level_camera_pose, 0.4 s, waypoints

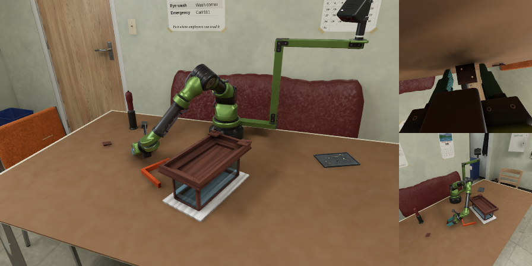R -283 602 1093, -37 56 74, -89 0 -45, 54. Camera 625, -1 43 90, 100 3 0
R429650523463556574411500455054

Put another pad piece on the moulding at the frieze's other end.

R429650523463556574411500455001
